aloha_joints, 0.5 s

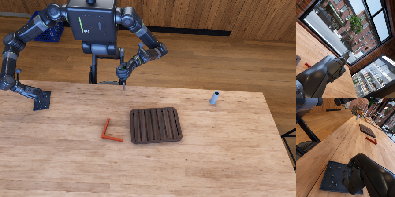R joints 45 56 -50 77 105 -83 -74, 408 -326 790, -21 1 -98, 5 100 0, 0, tips 17 41 106, 19 53 107, 7 45 63, -10 43 56, -22 42 51. L joints 0 42 5 133 76 -33 69, 417 164 1087, 21 -98 2, -98 -21 -1, 0, tips 66 -94 79, 22 -43 78, 5 -41 77, -12 -39 75, -29 -50 79. Torso joints 285. Base. Camera 1212 330 1881, -61 3 -79, -2 100 6
[0.005, 0.725, 0.095, 2.319, 1.318, -0.570, 1.213, 0.00, 0.066, -0.094, 0.079, 0.022, -0.043, 0.078, 0.005, -0.041, 0.077, -0.012, -0.039, 0.075, -0.029, -0.050, 0.079, 0.778, 0.980, -0.873, 1.352, 1.840, -1.454, -1.300, 0.00, 0.017, 0.041, 0.106, 0.019, 0.053, 0.107, 0.007, 0.045, 0.063, -0.010, 0.043, 0.056, -0.022, 0.042, 0.051, 0.285, 0.000, 0.000, 0.000]

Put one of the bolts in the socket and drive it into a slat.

[0.305, 0.605, -0.177, 2.250, 1.601, -0.580, 0.957, 0.00, 0.064, -0.095, 0.079, 0.022, -0.044, 0.072, 0.005, -0.042, 0.072, -0.012, -0.039, 0.071, -0.029, -0.049, 0.078, 0.890, 0.931, -0.875, 1.299, 1.965, -1.571, -1.018, 0.00, 0.018, 0.046, 0.103, 0.020, 0.047, 0.104, 0.007, 0.045, 0.063, -0.010, 0.043, 0.056, -0.021, 0.042, 0.051, 0.285, 0.000, 0.000, 0.000]
